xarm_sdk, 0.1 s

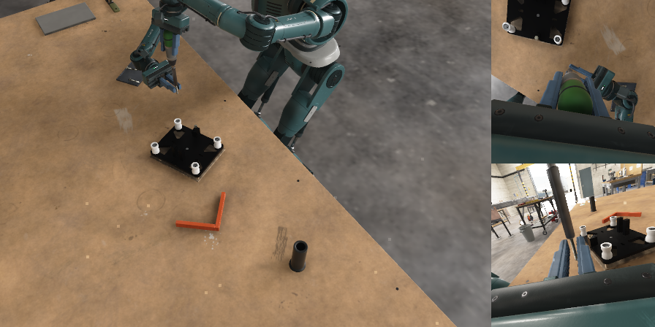R 505 14 120, -17 99 1, 99 17 0, 13. L 509 21 290, 23 11 -97, 43 -90 0, 33. Base. Camera 987 1182 1256, -34 -52 -78, -83 55 0
right.set_servo_cartesian([505.2, 13.6, 119.7, -10.7, -89.2, -69.4])
right.set_gripper_position(97)
left.set_servo_cartesian([508.6, 21.4, 290.4, -179.9, -15.1, 25.2])
left.set_gripper_position(254)
base.move(0.0, 0.0, 0.0)

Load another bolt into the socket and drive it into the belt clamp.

right.set_servo_cartesian([504.8, 13.9, 120.0, -10.4, -89.3, -69.8])
right.set_gripper_position(144)
left.set_servo_cartesian([508.1, 21.7, 291.5, -179.9, -15.1, 25.2])
left.set_gripper_position(4)
